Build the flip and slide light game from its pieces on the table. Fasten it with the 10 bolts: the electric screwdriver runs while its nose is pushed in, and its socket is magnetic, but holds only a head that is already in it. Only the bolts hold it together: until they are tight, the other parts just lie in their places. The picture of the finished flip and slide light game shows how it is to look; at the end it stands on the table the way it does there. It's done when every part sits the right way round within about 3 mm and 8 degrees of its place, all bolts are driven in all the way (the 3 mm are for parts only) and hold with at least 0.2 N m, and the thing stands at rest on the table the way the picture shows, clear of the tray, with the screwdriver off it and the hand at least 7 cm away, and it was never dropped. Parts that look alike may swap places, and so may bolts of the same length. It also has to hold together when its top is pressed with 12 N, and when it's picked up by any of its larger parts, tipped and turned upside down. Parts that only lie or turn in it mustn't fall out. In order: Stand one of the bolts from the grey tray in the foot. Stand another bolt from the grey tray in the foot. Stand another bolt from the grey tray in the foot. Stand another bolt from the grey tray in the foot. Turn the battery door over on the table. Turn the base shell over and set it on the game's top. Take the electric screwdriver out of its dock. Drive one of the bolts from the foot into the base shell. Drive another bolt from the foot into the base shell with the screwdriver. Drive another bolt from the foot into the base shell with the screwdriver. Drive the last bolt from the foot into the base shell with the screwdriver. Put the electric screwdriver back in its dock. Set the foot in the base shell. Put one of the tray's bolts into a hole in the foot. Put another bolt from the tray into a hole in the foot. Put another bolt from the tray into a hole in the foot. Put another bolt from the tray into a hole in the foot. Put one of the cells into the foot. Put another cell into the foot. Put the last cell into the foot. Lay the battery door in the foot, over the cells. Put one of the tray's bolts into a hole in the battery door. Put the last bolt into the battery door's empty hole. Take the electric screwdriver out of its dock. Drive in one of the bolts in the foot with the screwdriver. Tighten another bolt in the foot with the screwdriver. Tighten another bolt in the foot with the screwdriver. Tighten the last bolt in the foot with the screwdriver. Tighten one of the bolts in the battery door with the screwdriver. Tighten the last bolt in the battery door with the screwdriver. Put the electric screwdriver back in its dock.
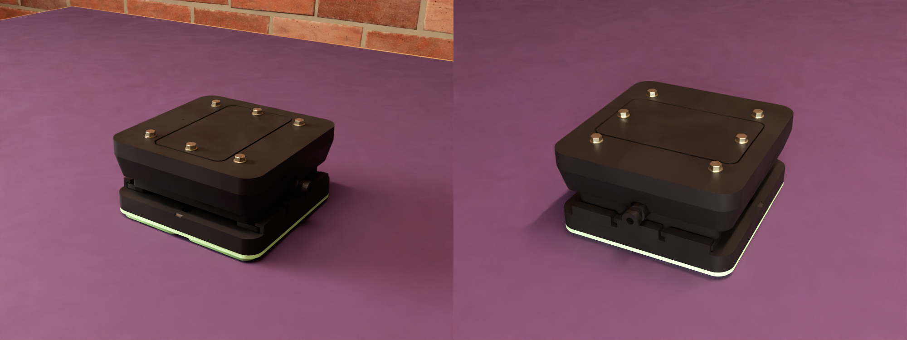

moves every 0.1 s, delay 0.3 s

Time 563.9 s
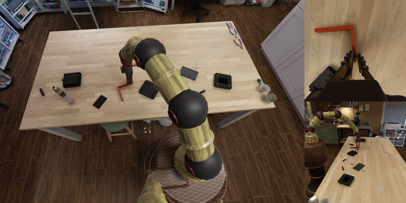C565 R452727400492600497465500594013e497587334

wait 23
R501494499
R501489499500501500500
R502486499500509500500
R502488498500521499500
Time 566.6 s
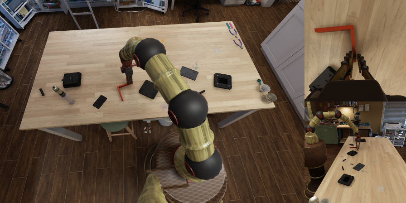C565 R452727400492600497465500594013e497587334

R502491498500532497500
R501495497500539496500
R501496497500543496500
R501497497500544496500
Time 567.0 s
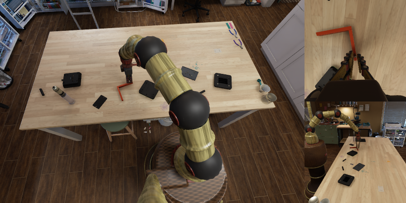C565 R452723400492600498478500598013e497584333

R501497498499544497500
R501497497498544497500
R501497498497544497500
R500497498497544498500
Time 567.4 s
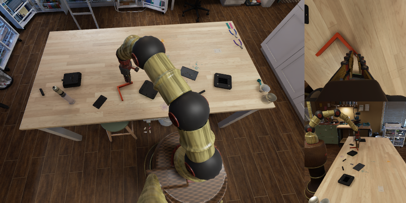C565 R452722399499600501543500590013e495583331

R500498499497544498500
R500497499497544499500
R500498499497543499500
R501498499496543500500
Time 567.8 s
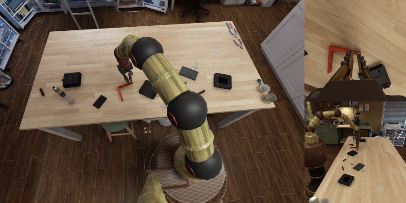C565 R452722398502600497588500548013e494584332

R501498500496544501500
R501497501496544501500
R502498501495544503500
R502498501493543505500
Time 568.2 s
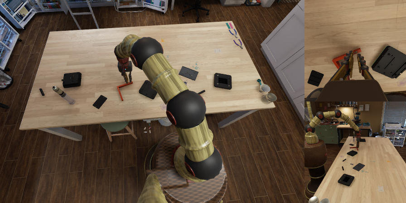C565 R452721399500600492599499488013e495586334

R504499502490541509500
R506499503488537514500
R507501502487530518500
R507500502488521520500
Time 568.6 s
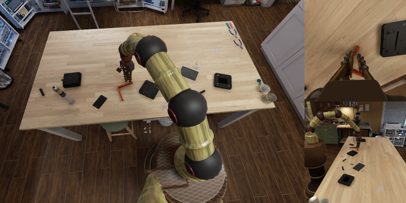C565 R452721400489598487574499433013e500586337

R506501502489513521500
R506502503490507522500
R506503502491503523500
R506503501491501523500
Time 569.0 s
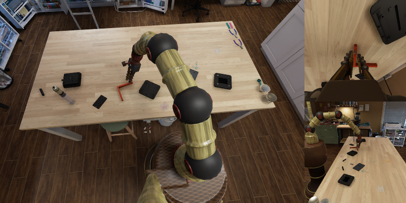C565 R453722401459589479543499410013e511589343

R506502501491500523500
R506502502492500523500
R505502501493500521500
R504502500494500518500
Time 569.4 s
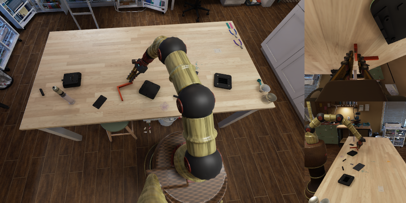C565 R455724402434569471539498408013e521603350

R503501499496500513500
R502500498497500508500
R501499498499500505500
R501499499499500504500
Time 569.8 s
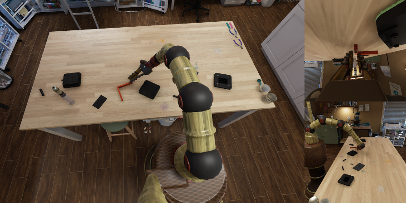C565 R456725403418546465539499408013e526618354

R501500499499500503500
R501500499499500502500
R501498499500500502500
hold
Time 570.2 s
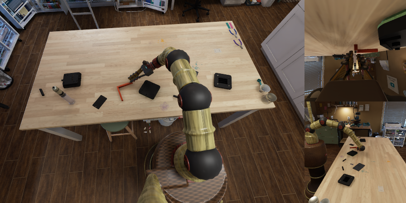C565 R457725403416540464539500408013e527621355

hold
hold
hold
hold
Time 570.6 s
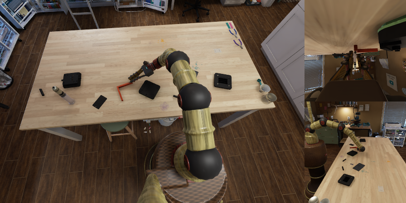C565 R457726402415538464539500408013e528623355

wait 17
R500498499
R499499498
R498500497
R499501497
R499501498
R499501498
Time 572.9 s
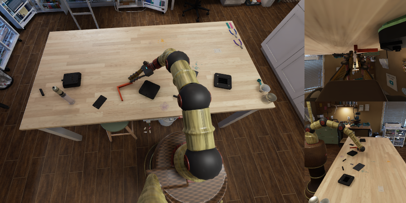C565 R456726402415538464539500408013e527623355

R499500498
R499500498
hold
R500499499
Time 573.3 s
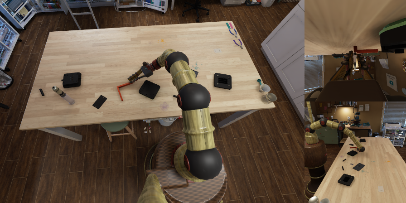C565 R455727402415538464539500408013e527624355

R500499499
hold
R499499498
R499499498
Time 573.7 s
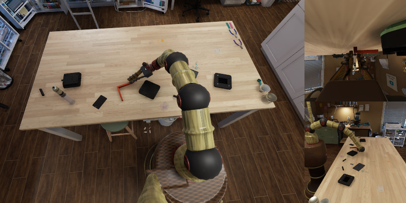C565 R455728401415538464539500408013e527624355

hold
R500499498
hold
R501498499
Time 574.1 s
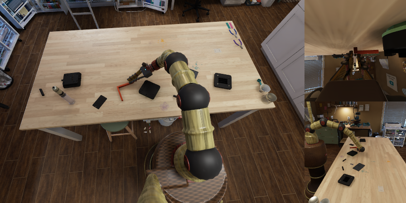C565 R454728401415538464539500408013e526624355

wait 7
R502498499500500500493
hold
hold
hold
hold
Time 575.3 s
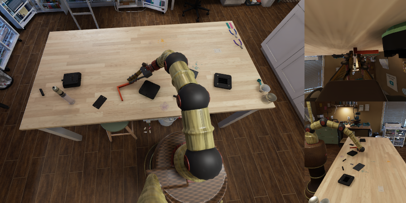C565 R454728401415538464539499408013e526624355

hold
hold
R501497499500500500497
R501497499500500500497
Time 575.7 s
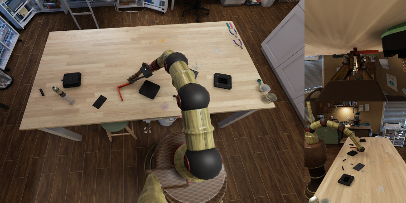C565 R454728401415538464539500408008e526624355

hold
R501498498
hold
hold
hold
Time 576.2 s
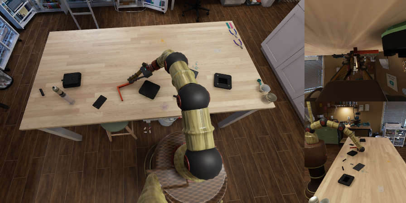C565 R454728401415538464539500408008e526624355

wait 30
R501493498
R502487498
R511478499500499498500
R522474500501499496500
R537474502503500494500
R547480503503500493500
